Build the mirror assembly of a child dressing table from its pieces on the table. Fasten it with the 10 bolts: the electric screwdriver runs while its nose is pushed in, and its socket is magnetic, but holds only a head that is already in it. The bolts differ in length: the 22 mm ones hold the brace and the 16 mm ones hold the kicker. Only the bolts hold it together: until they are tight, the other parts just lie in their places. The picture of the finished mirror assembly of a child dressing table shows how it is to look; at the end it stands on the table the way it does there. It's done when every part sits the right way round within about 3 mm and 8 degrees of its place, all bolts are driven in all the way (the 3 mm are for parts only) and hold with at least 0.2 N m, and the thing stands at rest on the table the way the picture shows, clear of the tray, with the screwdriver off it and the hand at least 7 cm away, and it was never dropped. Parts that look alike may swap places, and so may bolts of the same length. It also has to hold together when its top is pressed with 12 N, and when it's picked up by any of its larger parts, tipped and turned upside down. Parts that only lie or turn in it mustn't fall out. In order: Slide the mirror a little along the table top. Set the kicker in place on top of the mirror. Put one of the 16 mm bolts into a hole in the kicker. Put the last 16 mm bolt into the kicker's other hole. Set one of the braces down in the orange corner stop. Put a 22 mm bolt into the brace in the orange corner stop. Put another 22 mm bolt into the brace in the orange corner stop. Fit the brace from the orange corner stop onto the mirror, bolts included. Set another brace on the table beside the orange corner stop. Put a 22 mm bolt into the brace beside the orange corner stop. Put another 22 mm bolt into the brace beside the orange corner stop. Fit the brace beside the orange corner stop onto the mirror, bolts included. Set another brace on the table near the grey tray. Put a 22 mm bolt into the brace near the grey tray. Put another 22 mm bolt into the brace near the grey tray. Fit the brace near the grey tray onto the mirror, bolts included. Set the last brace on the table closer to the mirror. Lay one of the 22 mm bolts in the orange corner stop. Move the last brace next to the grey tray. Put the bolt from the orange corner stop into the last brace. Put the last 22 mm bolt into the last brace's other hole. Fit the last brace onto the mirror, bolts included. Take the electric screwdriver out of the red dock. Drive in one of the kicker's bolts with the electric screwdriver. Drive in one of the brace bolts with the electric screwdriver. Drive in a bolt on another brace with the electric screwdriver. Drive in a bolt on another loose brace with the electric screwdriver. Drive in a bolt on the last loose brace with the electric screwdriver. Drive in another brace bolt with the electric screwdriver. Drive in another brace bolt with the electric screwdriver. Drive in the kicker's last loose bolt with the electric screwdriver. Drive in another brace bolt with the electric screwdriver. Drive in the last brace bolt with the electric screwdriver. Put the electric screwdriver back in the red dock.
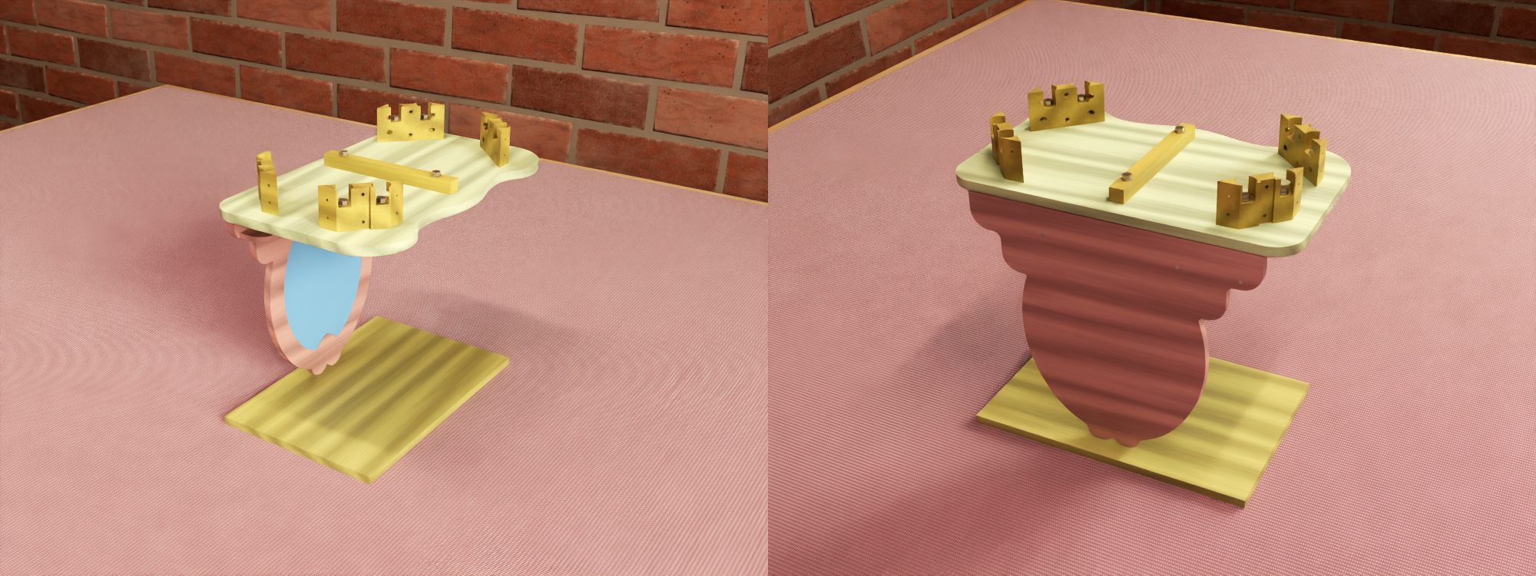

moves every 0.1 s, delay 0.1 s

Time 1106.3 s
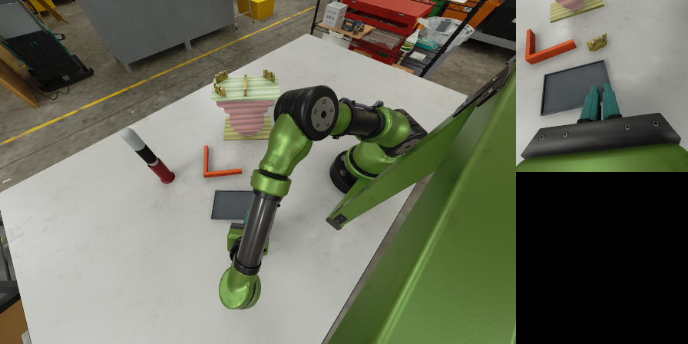C559 R495631292507563577600500491010e517548305

R501501499500498500500e497504504
R501500500500497500500
R500501501500497500500e497503505
R500502500
R501503500e497506503
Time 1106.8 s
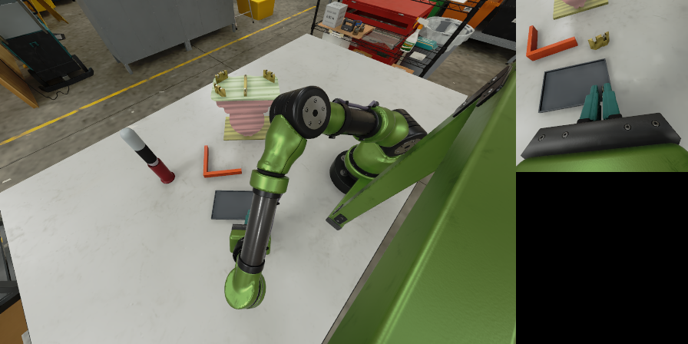C559 R495631292503563577600500496010e515550307

R501503500
hold
R501502500500500500497
hold
hold
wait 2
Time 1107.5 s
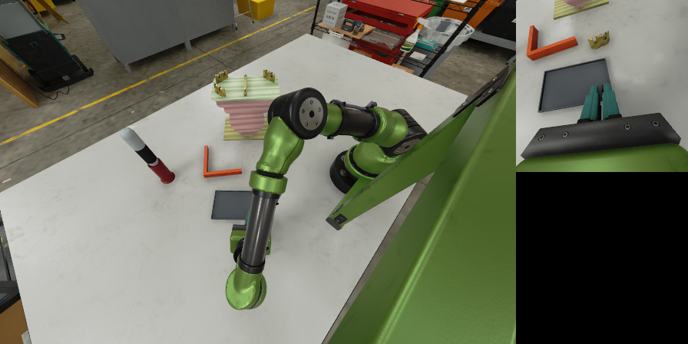C559 R496632292503563578600501496007e514552308

hold
R500502500499500499497
hold
hold
hold
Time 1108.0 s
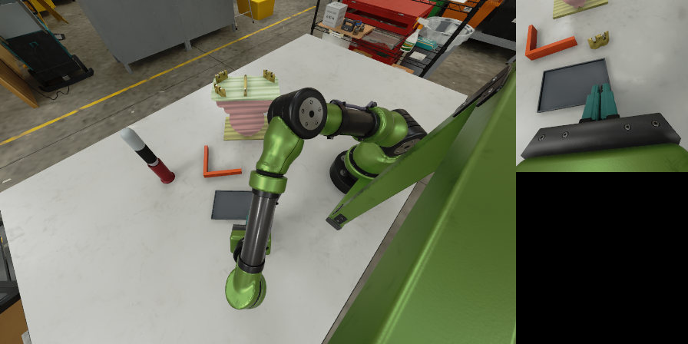C559 R496632292504563578600500496006e514552308

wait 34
R500498500
R500492500
R500488502499503504500
R500489504499509508500
R501491506499515513500
R501492507499519517500
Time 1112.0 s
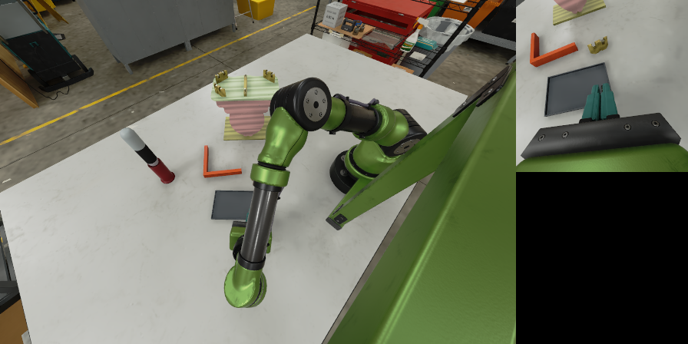C559 R496628293504564577599505490006e515548310

R502493508498521520500e498497519
R502494509498523521500
R502495509498523520500
R501496510498523520500
R501497510498523521500e499499524
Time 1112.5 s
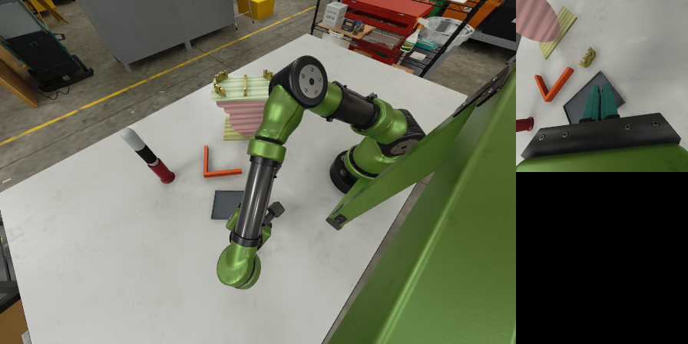C559 R497624297510569571580537453006e515546319

R502497509498522521500
R502497509498522520500
R501497510498523520500
R500497511498523520500e501501525
R500497511498523521500
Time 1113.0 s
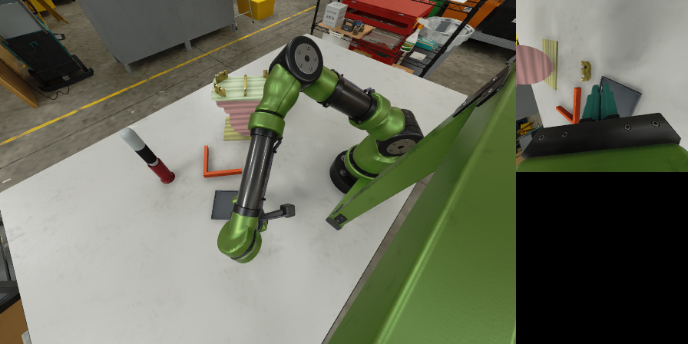C559 R497623302510576564535557426006e515545332

R500498511498523521500
R500498511498523520500
R500498510498523520500
R500499511498523521500e503504521
R500499511498522521500
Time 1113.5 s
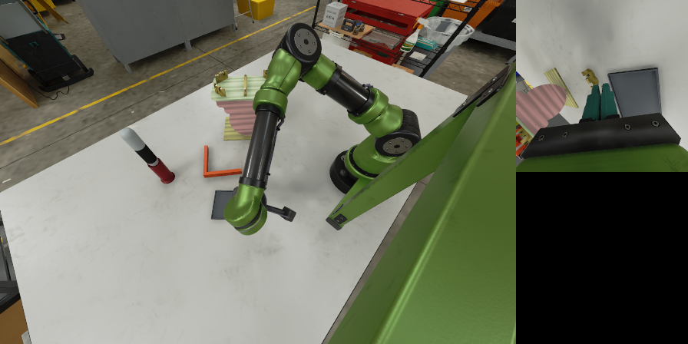C559 R497621308506582557478557420006e517545344

R500499512498522520500
R500499512498523520500e504505519
R499499511498523520500
R499500511499523521500
R499501512499523521500
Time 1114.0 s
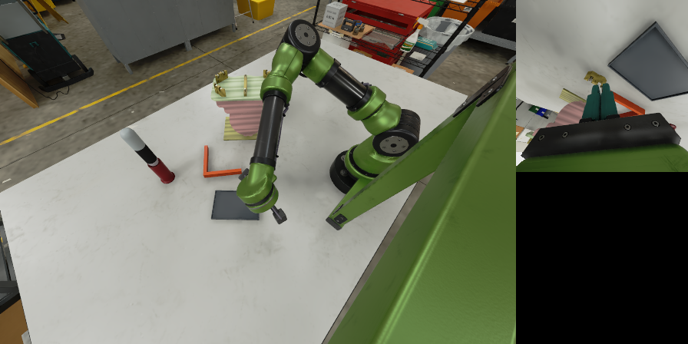C559 R497621314496585553429535439006e519548355

R500501511498521519500
R500502510498519518500e503508514
R500505508499516514500
R500509506499511510500
R500511503499505505500
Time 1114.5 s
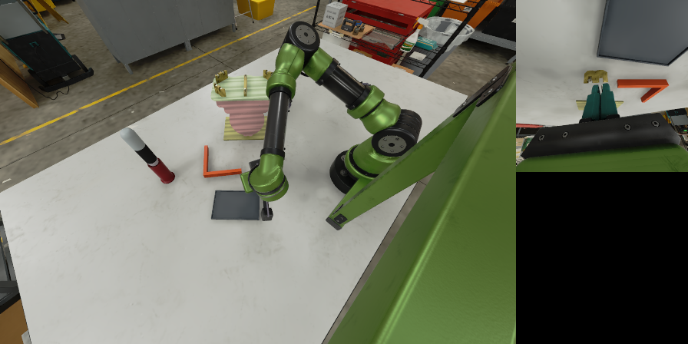C559 R497622320487584554405505470006e521551362

R500511501500502502500
R500509500
R500504500
hold
hold
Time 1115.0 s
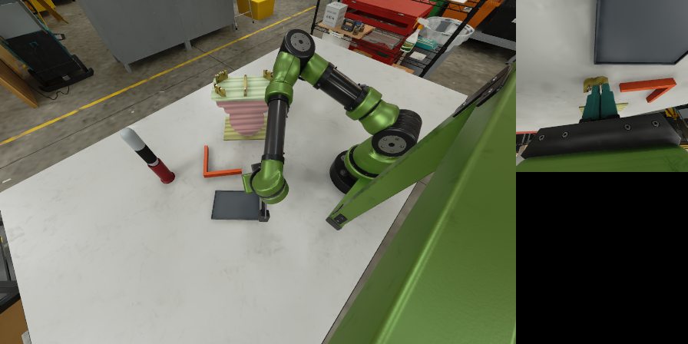C559 R497627321486583554403500475006e520554362

hold
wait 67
R500502500
R500503500
R500503500
R500503500
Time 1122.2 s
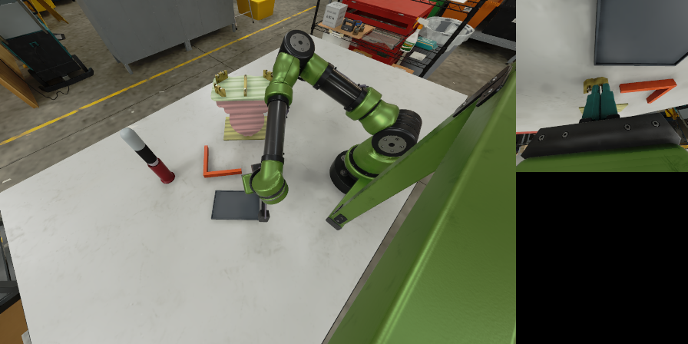C559 R497627321486583554403500475006e520554362

R501503501
R501503501
hold
hold
hold
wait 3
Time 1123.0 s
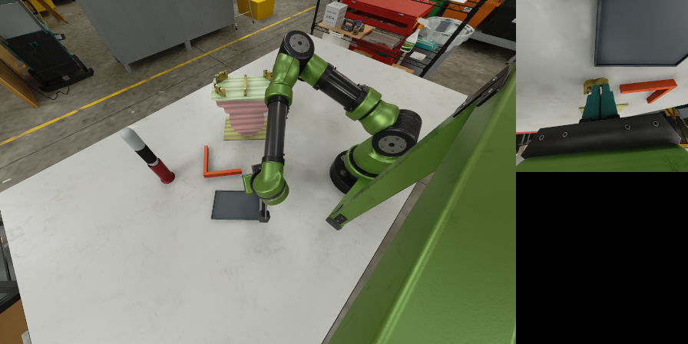C559 R497628321485583554403500475006e519555362

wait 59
R500502501
R500500501
R501498501
hold
R500499500
hold
hold
hold
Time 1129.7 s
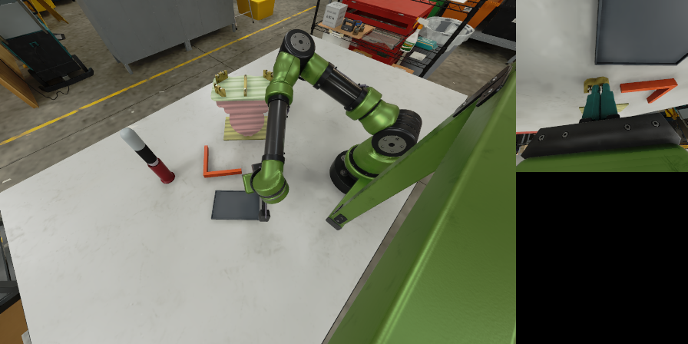C559 R497627321486583554403500475006e520554362

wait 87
R500501500
R501502500
R501503500
R500503500
hold
hold
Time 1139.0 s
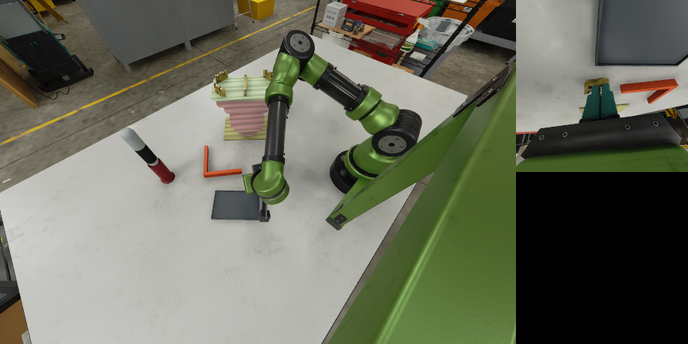C559 R497628321486583554403500475006e520555362

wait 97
R500501500
R500500500
R500499499
hold
hold
hold
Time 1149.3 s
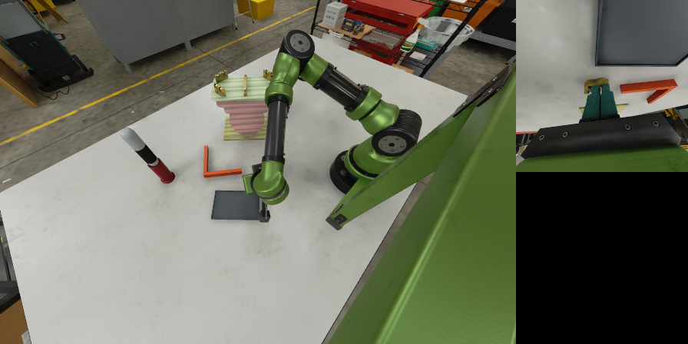C559 R497627321486583554403500475006e520554362

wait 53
R499501500
R499502500
R500503500
hold
hold
hold
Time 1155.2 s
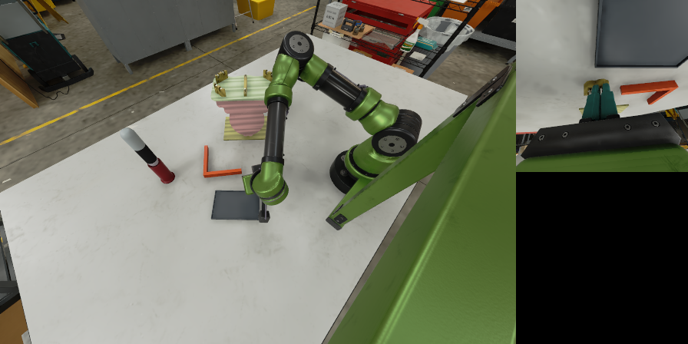C559 R497628321486583554403500475006e519555362

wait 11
R500500500500500500504
hold
hold
hold
hold
hold
hold
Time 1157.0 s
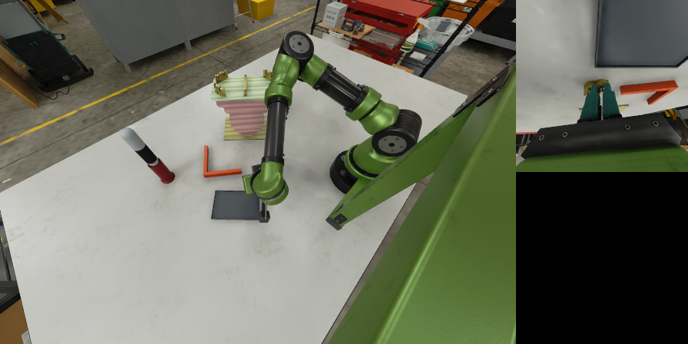C559 R497628321486583554403500475010e519555362

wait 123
R500499500500500500512
R500495498
R501491497499499499500
R500492497498493497500
R499494498497486495500e506499510
R500495498496480493500
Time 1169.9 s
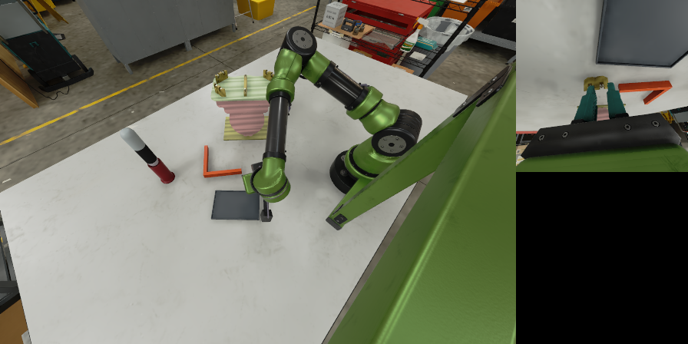C559 R497625319484585551405502468022e520553362

R500495499494477492500
R500495501494475491500
R500496502494475490500
R500497502494475490500e516505522
R501498503494475491500
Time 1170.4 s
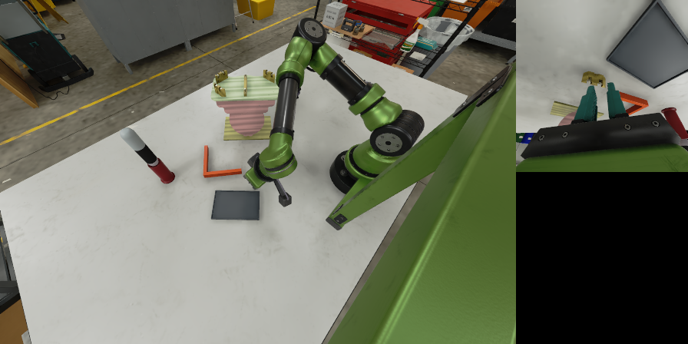C559 R497623320480592534430511430022e528552372

R501498504494474491500
R501498504494474491500
R501499504494475490500e515508517
R502499504495475490500
R503501505495474491500
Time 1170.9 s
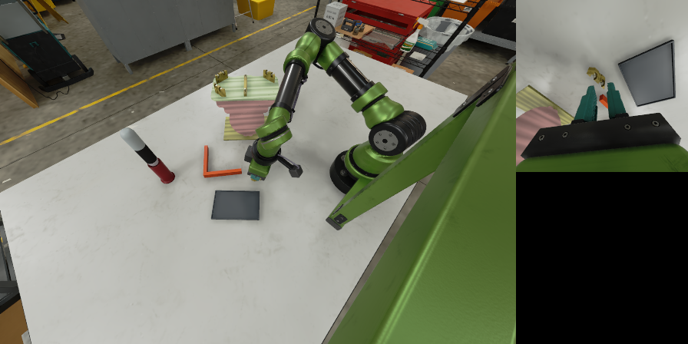C559 R498622322486598515472510404022e537556383

R503502505494474491500e512508512
R502504504494477491500
R502505502495480492500
R501507501497485495500
R501509500498490497500
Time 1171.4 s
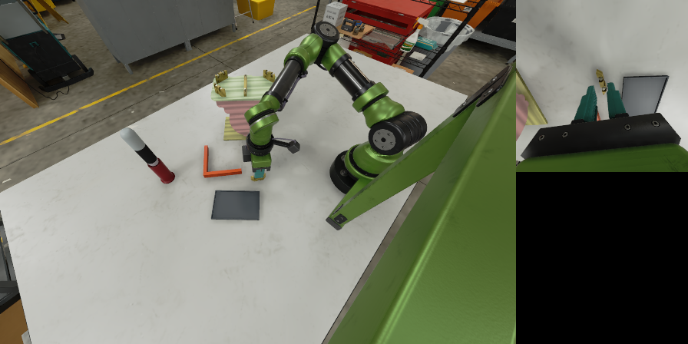C559 R499624324498600501515501401022e542559389

R501510500
R500509500500499499500
R500506500
hold
hold
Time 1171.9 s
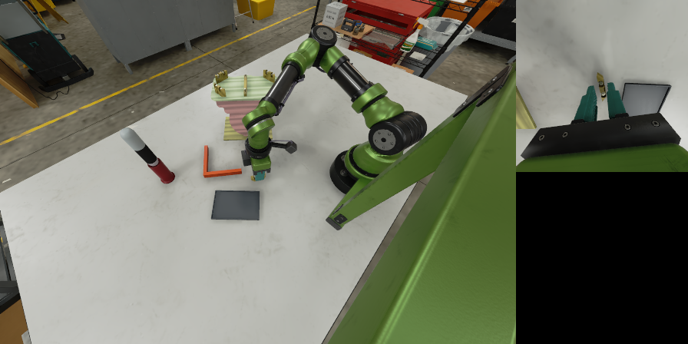C559 R499628324500600500522500402022e541561389

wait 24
R500503500
R500507500e499507501
R500509500
R501508500
R501506500
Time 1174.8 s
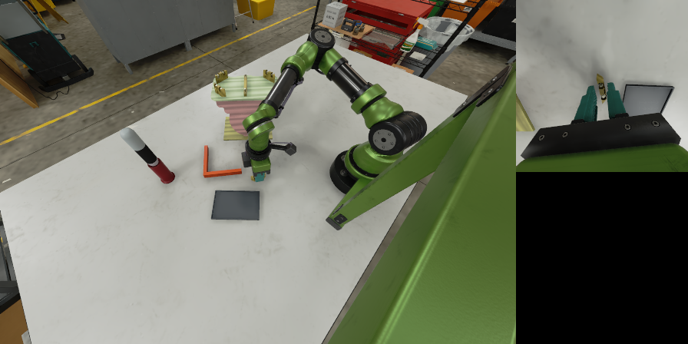C559 R499630324500600500521500402022e540563389

hold
hold
R500500500500499500494
hold
hold
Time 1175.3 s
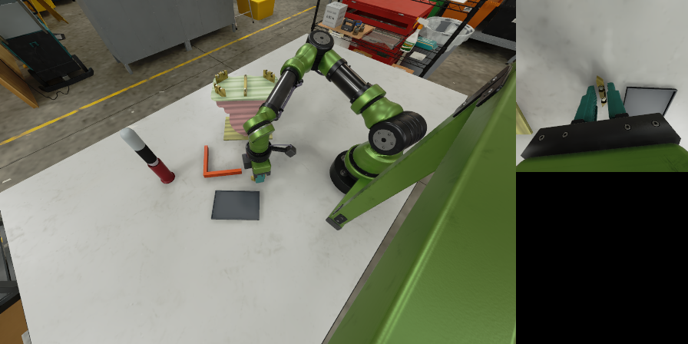C559 R499632324500600500522500402022e540564389

hold
R500499500500500500494
hold
R499500500500500500497
hold
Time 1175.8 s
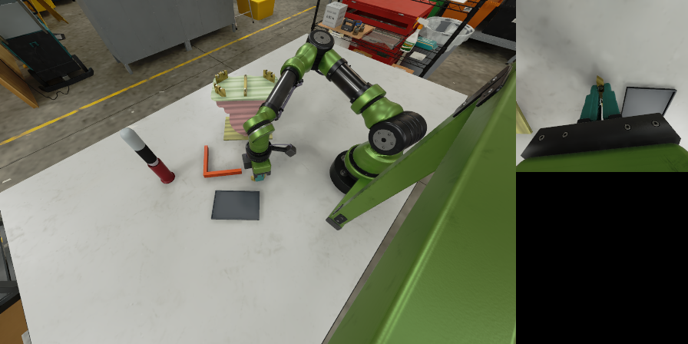C559 R499632324500600500522500402010e540564389

R500500500500500501497
hold
hold
hold
hold
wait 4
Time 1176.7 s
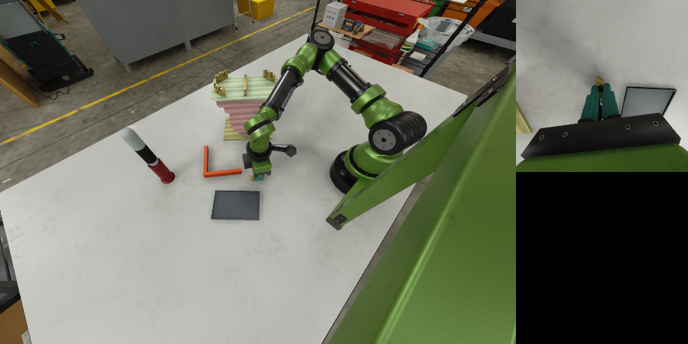C559 R499632324500600500522500402009e540564389

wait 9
Re500492498
Re502475492
Re503462487
Re504458482
Re504458479
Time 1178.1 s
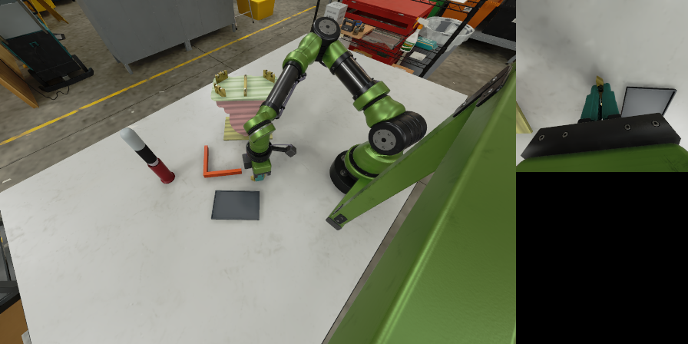C559 R499632324500600500522500403009e541554386

R500501500e504460476
Re504462473
Re503465470
Re503468469
Re503472468
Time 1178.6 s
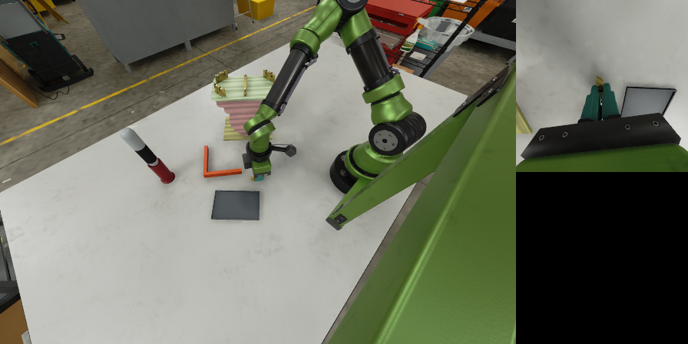C559 R499632324500600500522500402009e544533373

Re502475467
Re502478467
Re502482468
Re501485469
Re501487470
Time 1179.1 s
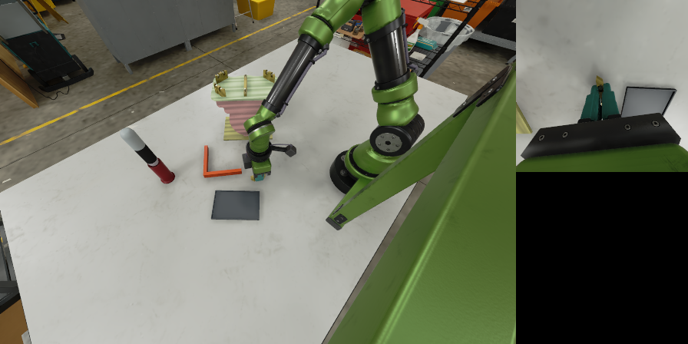C559 R499632324500600500522500402009e545520356

Re501490472
R500500500e501492476
hold
hold
hold
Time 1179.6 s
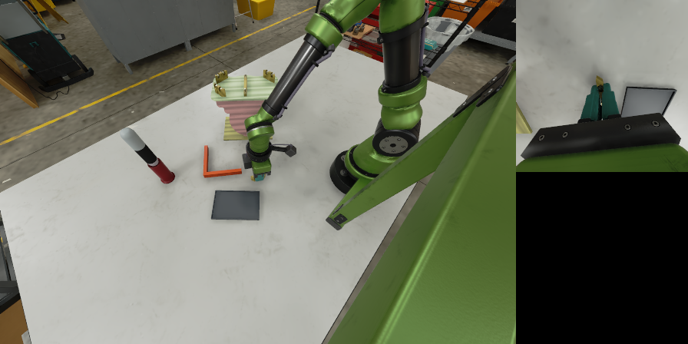C559 R499632324500600500522500403009e546515344

hold
hold
hold
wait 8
R500495500
R500489500
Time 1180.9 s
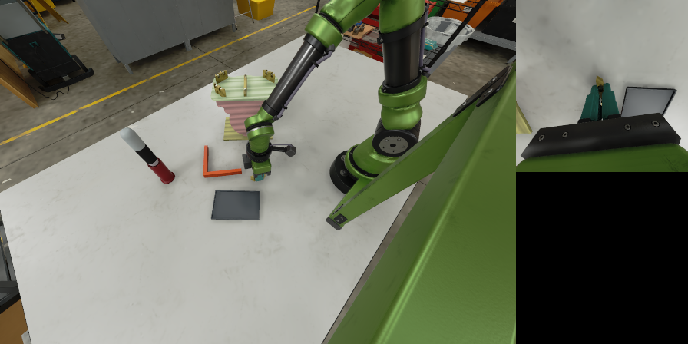C559 R499631324500600500522500403009e546515344

R500480500
R500473501500498499500
R501465509500494499500
R502459517500491500500
R504457525500489500500
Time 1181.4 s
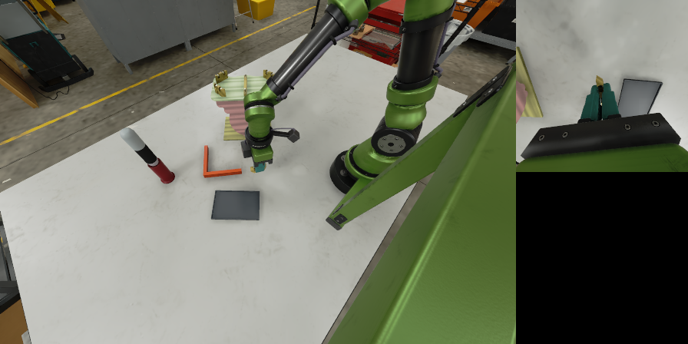C559 R500617326500600500528500404009e555511342

R506457531500488500500
R506460535500488500500
R506464538500488500500
R506466540500488499500
R506467542500488499500
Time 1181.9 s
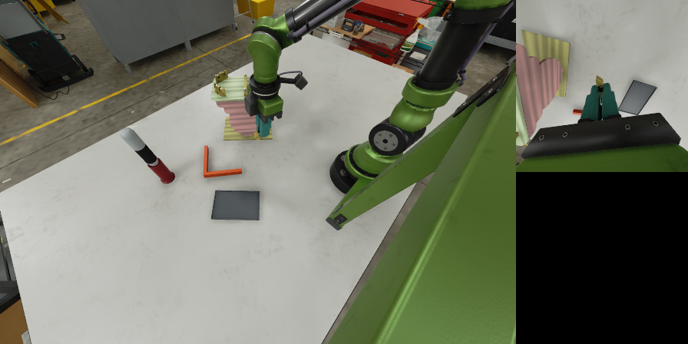C559 R503595344500600500548500412009e572505335

R507470544500487500500
R508473546500487500500
R508477545501488500500
R508481542501489500500
R508488537500491500500
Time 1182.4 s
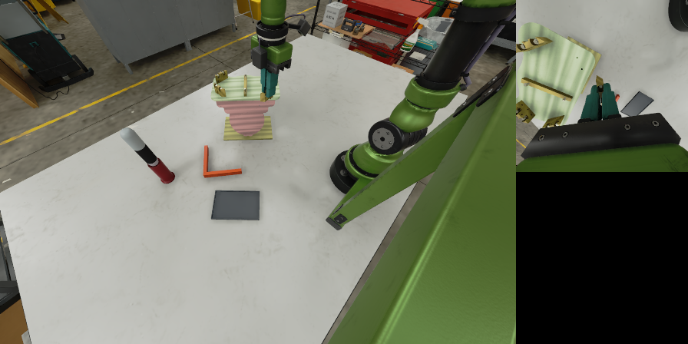C559 R507581368500600500566500425009e575505335

R507496531500493500500
R504504520
R502511511501498500500
R501514504
R501513501
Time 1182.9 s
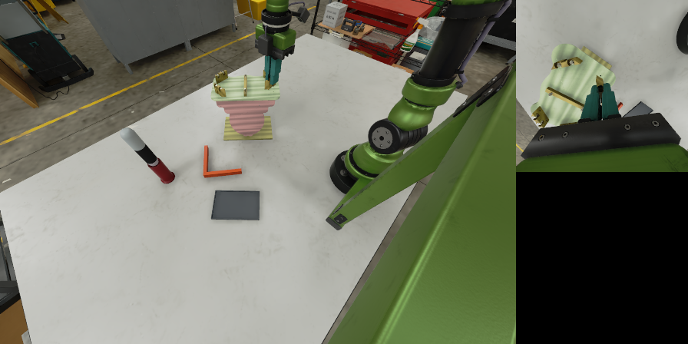C559 R509581380500600500573500432009e574505340

R501508499
hold
hold
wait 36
R500501501
R500503502
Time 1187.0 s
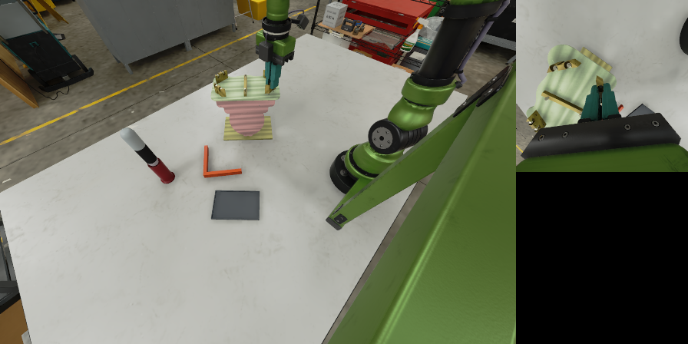C559 R509584380500600500573500432009e574506341

R500503502
R500502501
R500502500
R500503500
hold
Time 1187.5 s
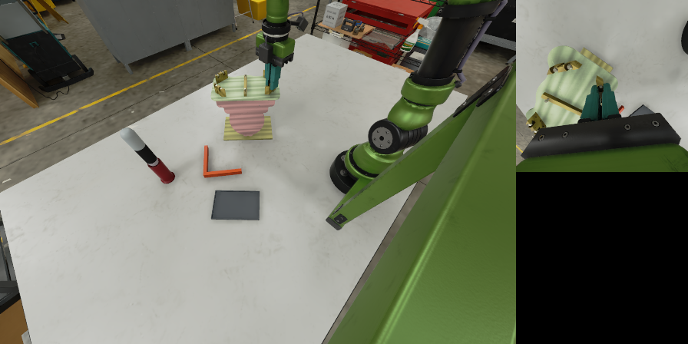C559 R509586380500600500573500432009e573506342

R499502500
R500501500
R501501501
R502500500
R502501499
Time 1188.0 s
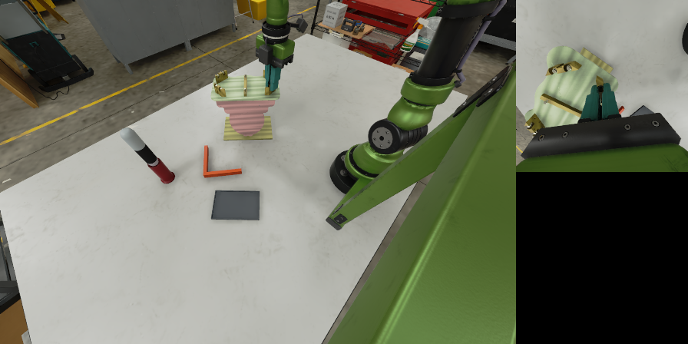C559 R510586380500600500573500432009e573506342

R500501499
R498500499
R499500500
hold
hold
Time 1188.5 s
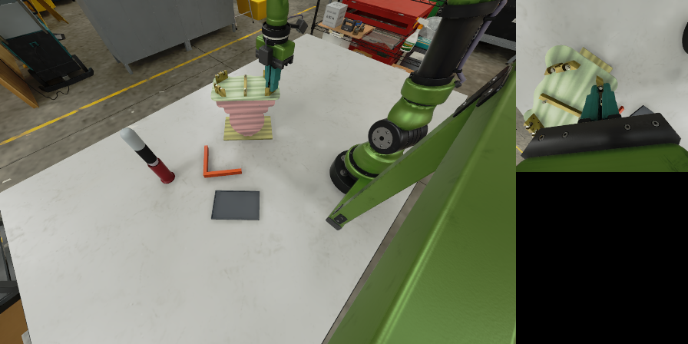C559 R510587380500600500573500432009e573506342

hold
hold
hold
hold
hold
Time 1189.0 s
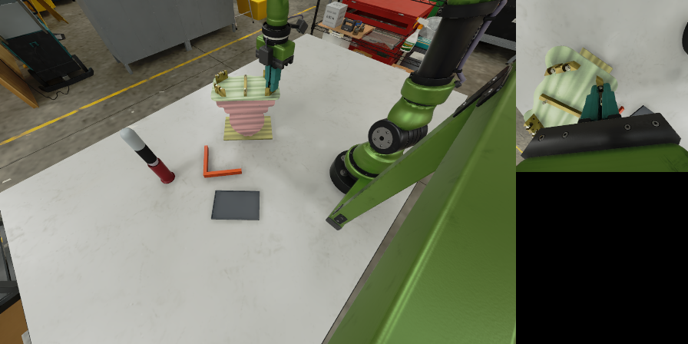C559 R510587380500600500573500432009e573506342

hold
hold
hold
hold
hold
